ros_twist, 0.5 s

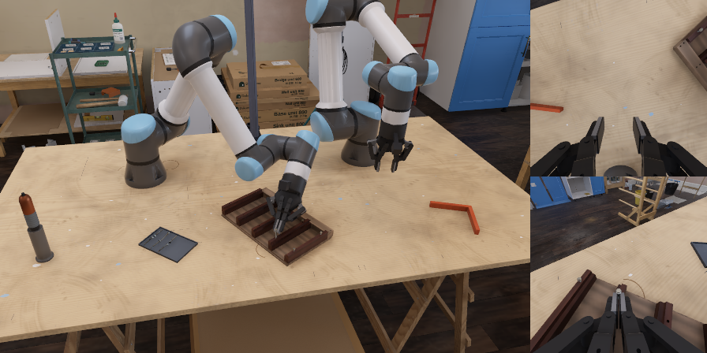R 507 -20 829, 62 -45 -64, -59 -81 0, 2. L 430 330 951, 0 0 -100, -26 -97 0, 40. Camera 1469 -268 1615, -83 18 -53, 20 98 1

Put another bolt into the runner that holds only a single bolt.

right_twist: {linear: {x: 0.000, y: 0.000, z: -0.009}, angular: {x: 0.00, y: 0.00, z: 0.00}}
right_gripper: {position: 0.000}
left_twist: {linear: {x: 0.000, y: 0.000, z: 0.000}, angular: {x: 0.00, y: 0.00, z: 0.00}}
left_gripper: {position: 0.040}
